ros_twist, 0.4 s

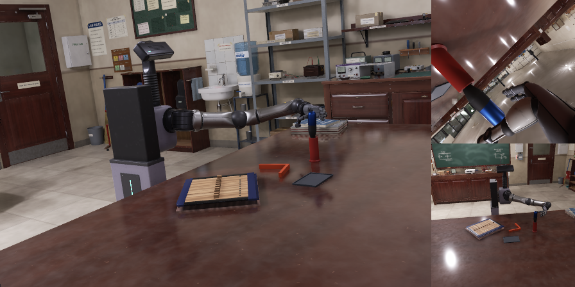R 302 -697 182, -96 -25 -11, 25 -97 -3, 81, tips 13 -11 103, 17 87 105, 3 90 105, -11 90 102. Base. Camera -1496 -1586 526, 76 61 -20, 60 -79 -11

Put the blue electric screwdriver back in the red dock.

twist: {linear: {x: 0.028, y: 0.007, z: 0.003}, angular: {x: 0.00, y: 0.00, z: 0.00}}
gripper: {position: 0.081}
thumb: {thumb_x: 0.000, thumb_y: 0.000, thumb_z: 0.000}
index: {index_x: 0.000, index_y: 0.000, index_z: 0.000}
middle: {middle_x: 0.000, middle_y: 0.000, middle_z: 0.000}
ring: {ring_x: 0.000, ring_y: 0.000, ring_z: 0.000}
cmd_vel: {linear: {x: 0.000, y: 0.000}, angular: {z: 0.000}}
